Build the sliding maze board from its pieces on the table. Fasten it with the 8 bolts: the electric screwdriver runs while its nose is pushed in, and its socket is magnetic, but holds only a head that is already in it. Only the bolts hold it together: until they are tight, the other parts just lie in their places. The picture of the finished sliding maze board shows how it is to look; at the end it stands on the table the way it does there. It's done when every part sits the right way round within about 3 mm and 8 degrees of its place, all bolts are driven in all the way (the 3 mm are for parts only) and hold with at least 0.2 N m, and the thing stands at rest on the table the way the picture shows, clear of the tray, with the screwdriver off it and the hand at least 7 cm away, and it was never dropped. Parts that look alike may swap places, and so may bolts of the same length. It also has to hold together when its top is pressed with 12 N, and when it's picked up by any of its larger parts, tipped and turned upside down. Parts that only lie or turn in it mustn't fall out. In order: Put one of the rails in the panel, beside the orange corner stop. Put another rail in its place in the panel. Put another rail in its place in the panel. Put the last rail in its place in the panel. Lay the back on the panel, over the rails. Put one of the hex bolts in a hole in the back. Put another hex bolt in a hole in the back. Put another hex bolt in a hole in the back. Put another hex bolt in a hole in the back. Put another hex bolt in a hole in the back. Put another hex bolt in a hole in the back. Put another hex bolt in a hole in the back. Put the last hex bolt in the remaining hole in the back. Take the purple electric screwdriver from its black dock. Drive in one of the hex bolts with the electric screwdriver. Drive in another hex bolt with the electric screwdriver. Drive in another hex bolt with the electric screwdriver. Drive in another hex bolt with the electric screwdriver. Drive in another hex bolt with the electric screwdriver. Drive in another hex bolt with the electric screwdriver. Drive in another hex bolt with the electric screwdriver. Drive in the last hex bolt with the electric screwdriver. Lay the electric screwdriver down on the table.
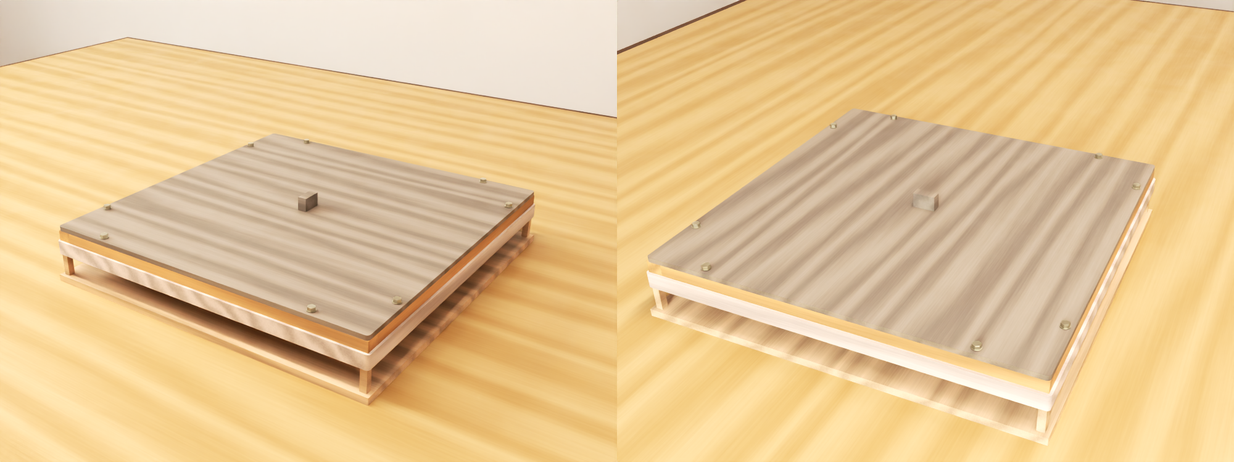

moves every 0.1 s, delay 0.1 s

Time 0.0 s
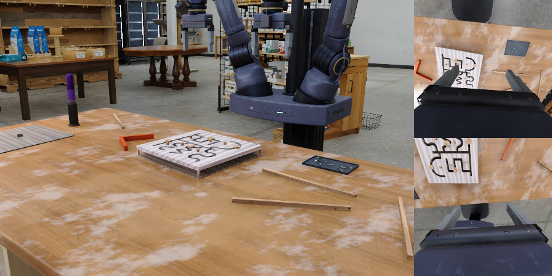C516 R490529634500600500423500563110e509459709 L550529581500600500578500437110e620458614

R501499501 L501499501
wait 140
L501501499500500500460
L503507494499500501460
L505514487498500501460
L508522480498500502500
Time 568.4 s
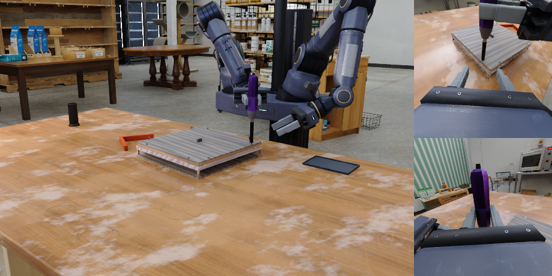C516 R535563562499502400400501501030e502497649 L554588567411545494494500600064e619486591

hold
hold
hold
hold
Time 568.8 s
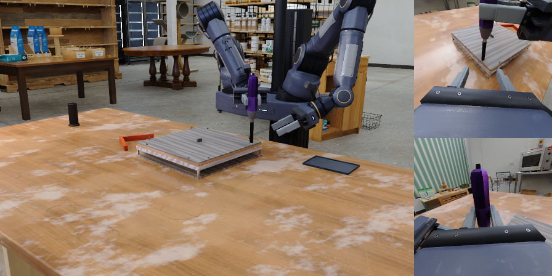C516 R535563562499502400400501501030e502497649 L554588567411545494494500600064e620486591

R501502502
hold
hold
R500502501
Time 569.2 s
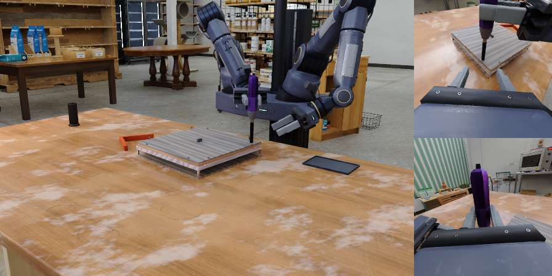C516 R535563562499502400400500501030e502497649 L554588567411545494494500600064e619486591

hold
hold
hold
hold
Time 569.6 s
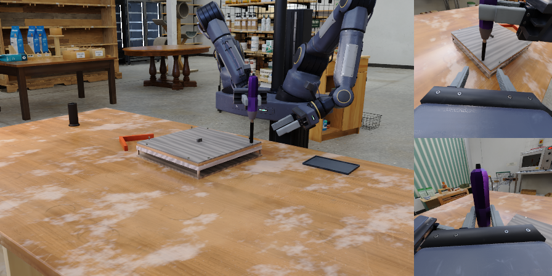C516 R535563562499502400400501501030e502497649 L554588567411545494494500600064e620486591

hold
R500502501
hold
hold
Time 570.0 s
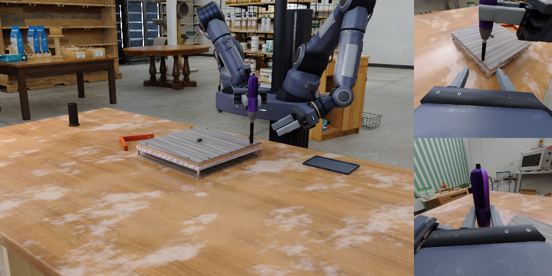C516 R535564562499503400400501501030e502498649 L554588567411545494494500600064e619486591

hold
hold
R501502502
hold
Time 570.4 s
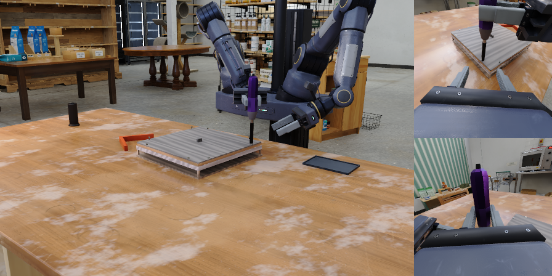C516 R535564562499503400400501501030e502498649 L554588567411545494494500600064e620486591

hold
R500502502
hold
hold
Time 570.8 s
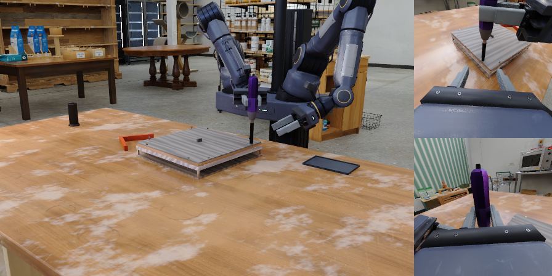C516 R535564562499502400400501501030e502498649 L554588567411545494494500600064e620486591

hold
R500502501
hold
hold
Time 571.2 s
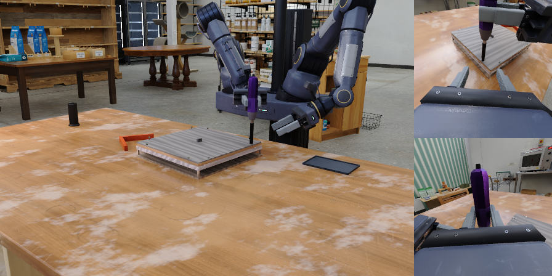C516 R535564562499503400400501501030e502498649 L554588567411545494494500600064e619486591

hold
hold
R500502501
hold
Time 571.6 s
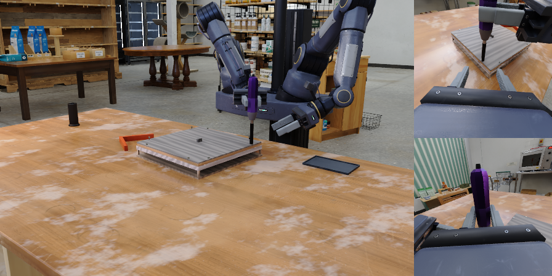C516 R535564562499503400400501501030e502498649 L554588567411545494494500600064e619486591

R500502502
hold
hold
R500502501
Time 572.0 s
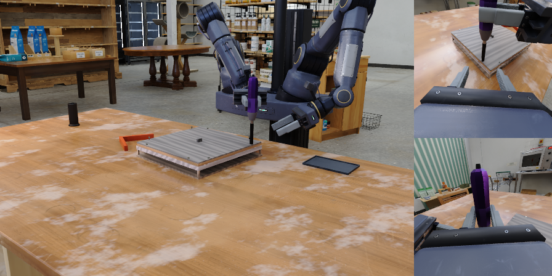C516 R535564562499502400400501501030e502498649 L554588567411545494494500600064e620486591

hold
hold
hold
hold
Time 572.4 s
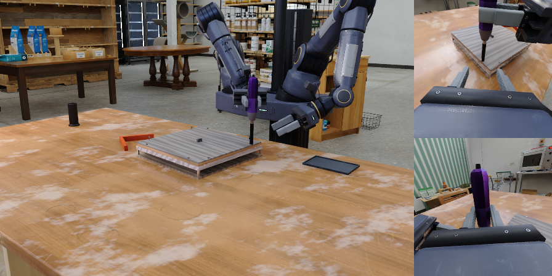C516 R535564562500502400400501500030e502498649 L554588567411545494494500600064e619486591

hold
hold
R500502502
hold
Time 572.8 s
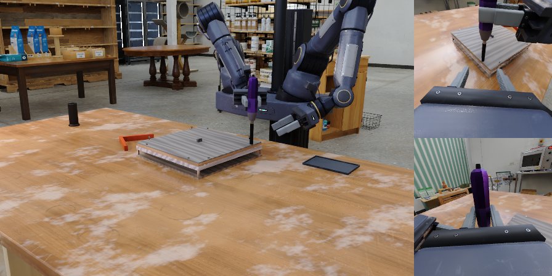C516 R535564562499502400400501501030e502498649 L554588567411545494494500600064e620486591

hold
hold
hold
hold
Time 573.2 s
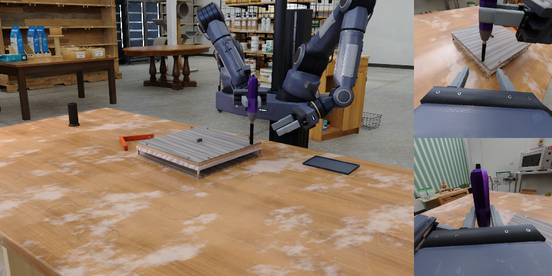C516 R535564562499502400400501501030e502498649 L554588567411545494494500600064e620486591

hold
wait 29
R500497502
R501488502
R501480508500497500500
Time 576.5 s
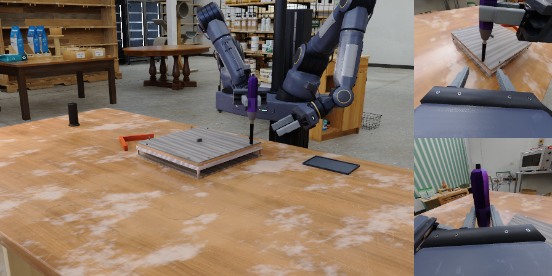C516 R535564562499503400400501501030e502497649 L554588567411545494494500600064e620487591

R502471519499492500500
R501480527499489500500
R501488528499488500500
R501494525500490499500
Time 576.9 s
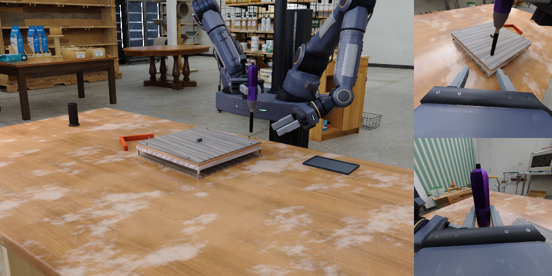C516 R536555571514503401401501486030e495488658 L554588567411545494494500600064e620486591

R501499519500493499500
R501501512
R501500505499499500500
hold
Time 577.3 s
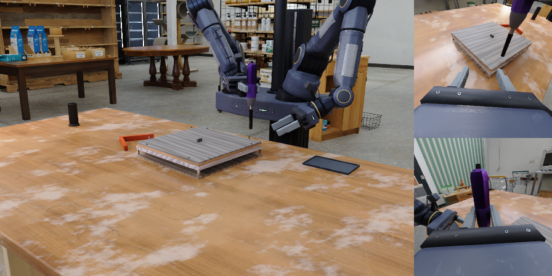C516 R536555577520503402402502480030e492487660 L554588567411545494494500600064e620486591

hold
R499499502
hold
hold
hold
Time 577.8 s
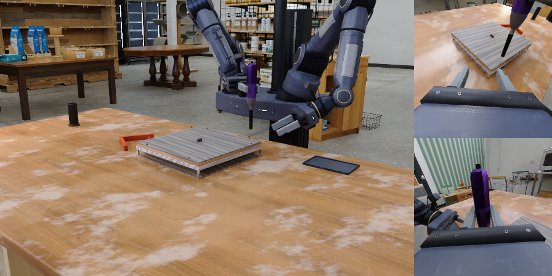C516 R536555577520502402402502480030e492488660 L554588567411545494494500600064e620486591

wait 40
R500500501
R499507501
R498514501
R497512502
R498507502
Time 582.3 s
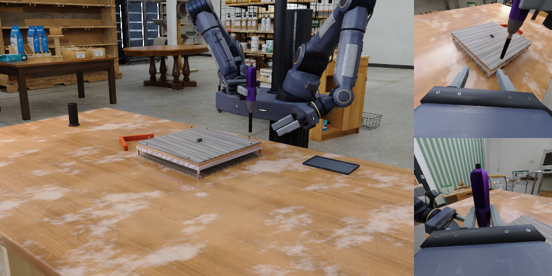C516 R536560577520502402402502480030e491491658 L554588567411545494494500600064e620486591

R499504502
R499502502
hold
hold
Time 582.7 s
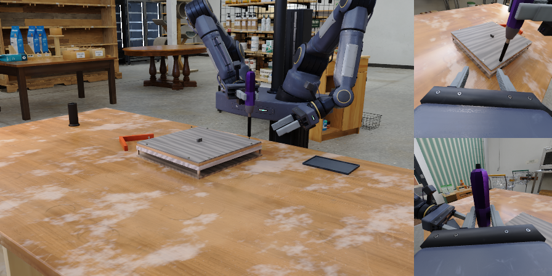C516 R535562577520502402402502480030e491493657 L554588567411545494494500600064e620486591

hold
hold
hold
hold
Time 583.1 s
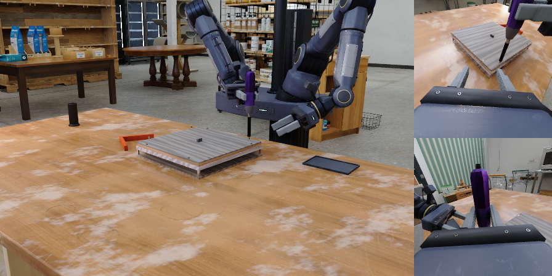C516 R535562577520502402402502480030e491493657 L554588567411545494494500600064e620486591

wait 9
R500499501
R500500501
R500500502
hold
hold
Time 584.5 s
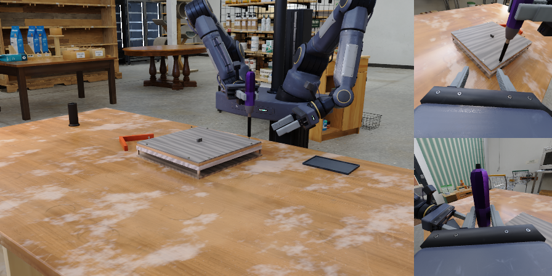C516 R535562577520502402402502480030e491493657 L554588567411545494494500600064e620486591

hold
hold
hold
hold
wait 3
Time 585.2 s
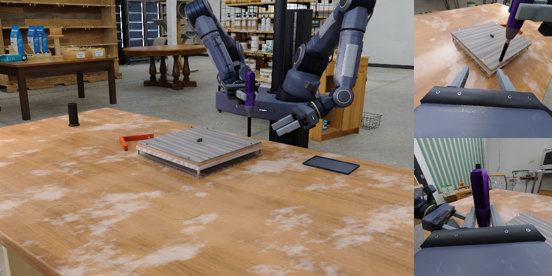C516 R535562577520502402402502480030e491493657 L554588567411545494494500600064e620487591

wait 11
R500501501
R501503501
R501504501
hold
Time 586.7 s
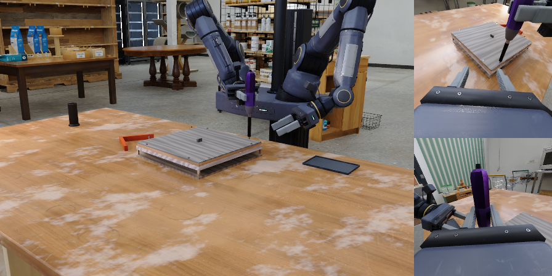C516 R535563577520502402402501480030e491494656 L554588567411545494494500600064e620486591

R501502502
hold
hold
R500502502
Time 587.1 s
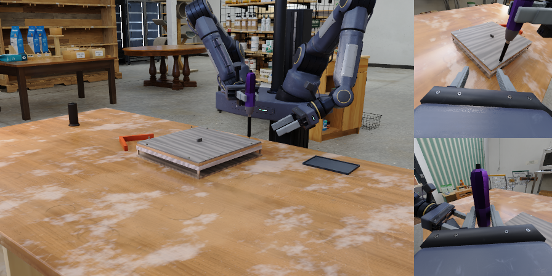C516 R536563577520502402402501480030e491494656 L554588567411545494494500600064e620487591

hold
R498503503
R500503503
R501503501
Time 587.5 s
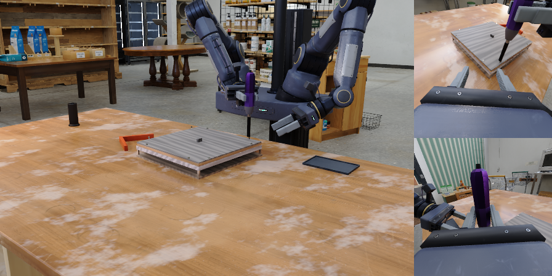C516 R535563577520502402402500480030e491494656 L554588567411545494494500600064e620487591

hold
R500503500
hold
R500504504
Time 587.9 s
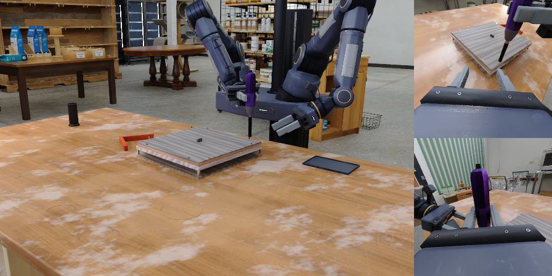C516 R535563576520500402402501480030e491495656 L554588567411545494494500600064e620487591

hold
R501503503
R500499501499500500500
R499499500500500501500
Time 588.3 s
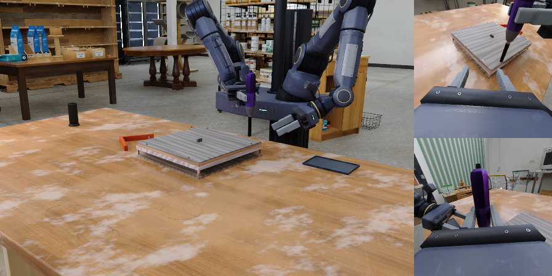C516 R536562577520501402402502480030e491494656 L554588567411545494494500600064e620487591

R498501501
hold
hold
hold
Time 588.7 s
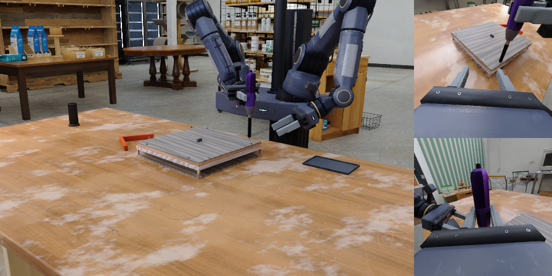C516 R536563577520501402402501480030e491494656 L554588567411545494494500600064e620486591

hold
hold
hold
hold
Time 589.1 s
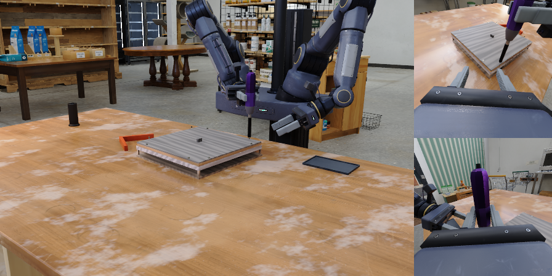C516 R536563577520501402402501480030e491494656 L554588567411545494494500600064e620486591

hold
hold
hold
hold
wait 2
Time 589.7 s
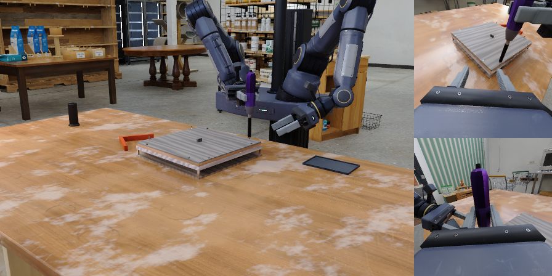C516 R536563577520501402402501480030e491494656 L554588567411545494494500600064e619486591

hold
hold
R500501502501500500500
R500502502
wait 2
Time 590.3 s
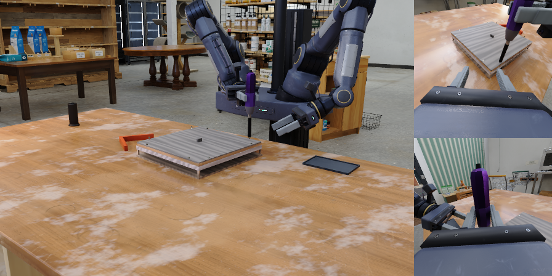C516 R536563577520501402402501480030e491494656 L554588567411545494494500600064e619486591

R500502501
hold
R500502501
R501502502
R501502503
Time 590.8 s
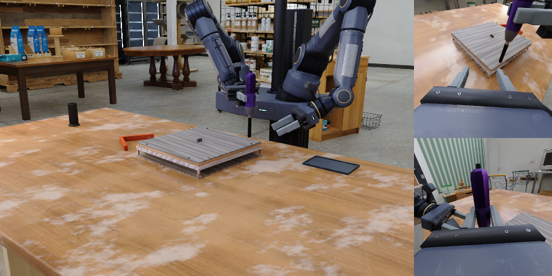C516 R536563577520502402402501480030e491494656 L554588567411545494494500600064e620486591

R500502503
R499502503
hold
R499503502
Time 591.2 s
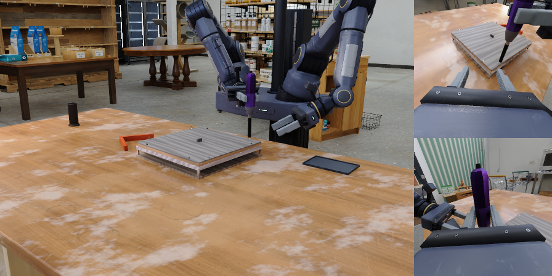C516 R535563577520501402402501480030e491495656 L554588567411545494494500600064e620487591

R499503501
hold
R500502501
hold
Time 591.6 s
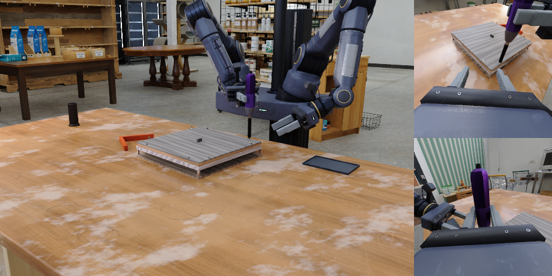C516 R535563577520501402402502480030e491495656 L554588567411545494494500600064e620486591

R500502502
hold
hold
R500503502
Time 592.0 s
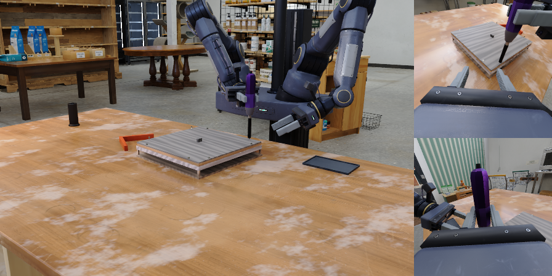C516 R535564577520501402402501480030e491495655 L554588567411545494494500600064e620487591

hold
hold
hold
hold
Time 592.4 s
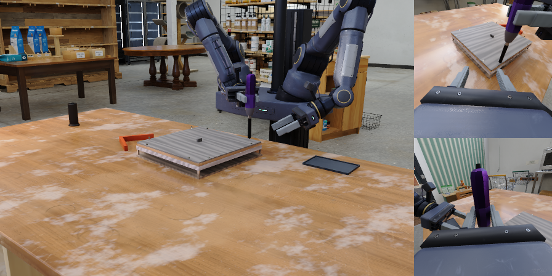C516 R536564577520501402402501480030e491495655 L554588567411545494494500600064e620487591

hold
hold
R500503502
hold
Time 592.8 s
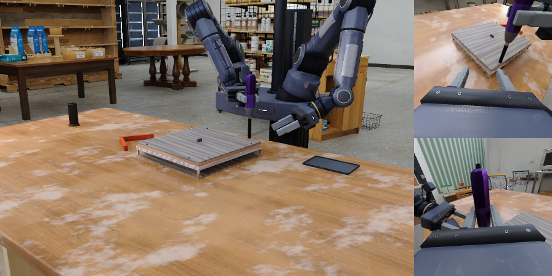C516 R536564577520501402402501480030e491495655 L554588567411545494494500600064e620486591

hold
hold
hold
hold
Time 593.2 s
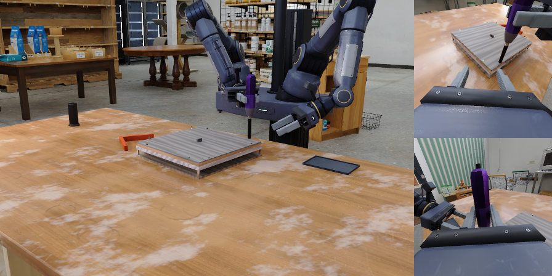C516 R536564577520501402402501480030e491495655 L554588567411545494494500600064e620487591

hold
R499503502
hold
hold
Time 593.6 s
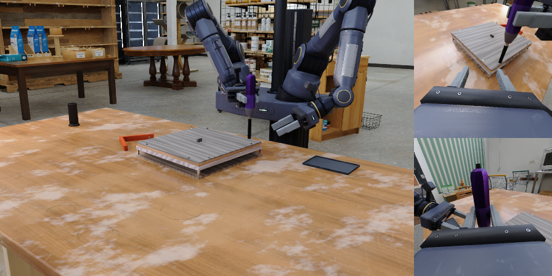C516 R535564577520501402402501480030e491495655 L554588567411545494494500600064e620486591

hold
R500502502
hold
hold
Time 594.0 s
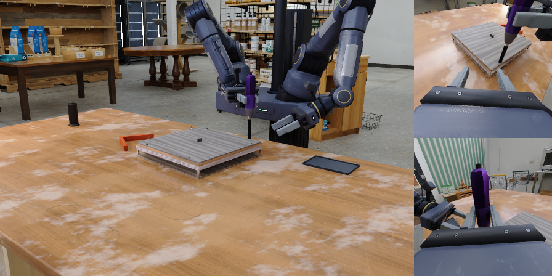C516 R536564577520501402402501480030e491496655 L554588567411545494494500600064e620487591

hold
R500503502
hold
hold
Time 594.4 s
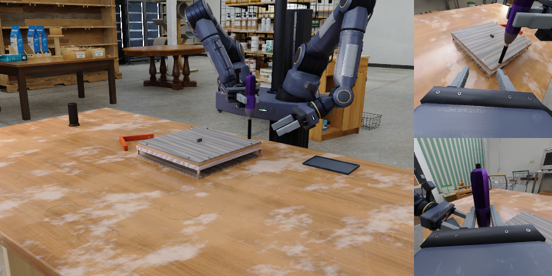C516 R536565577521501402402501479030e491496655 L554588567411545494494500600064e620486591

hold
hold
hold
hold
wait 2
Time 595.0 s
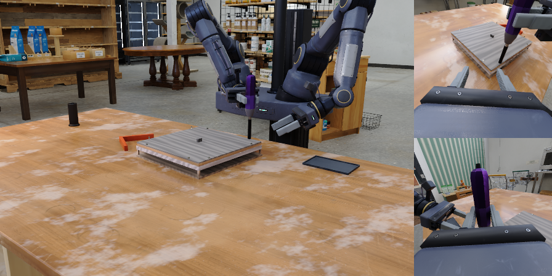C516 R536565577520502402402501480031e491496655 L554588567411545494494500600064e620487591

hold
hold
R499503501
hold
R499502502
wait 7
Re488508501
hold
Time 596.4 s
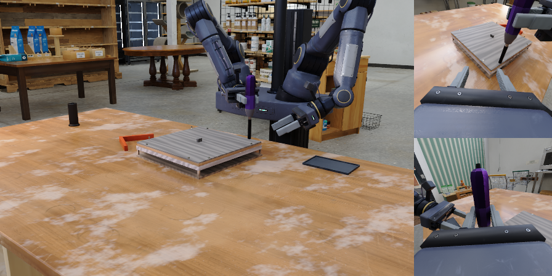C516 R536565577520501402402501480031e489497655 L554588567411545494494500600064e619486591

hold
hold
hold
hold
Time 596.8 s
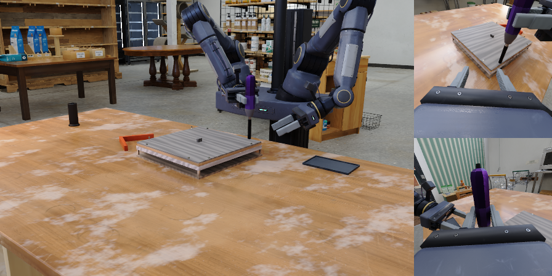C516 R535565577520501402402502480031e488498655 L554588567411545494494500600064e620486590

hold
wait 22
R500500501 L498499501
R500491501 L490499503
R496483502 L481499504
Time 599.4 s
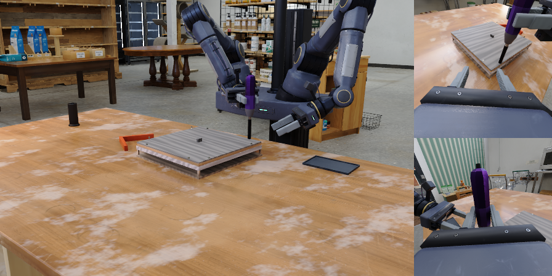C516 R535564577520502402402502480031e488496656 L553588567411545494494500600064e619487590

R483478502 L472499505
R468481502 L463498506
R455489501 L456499507500501500500
R448494499 L451500508
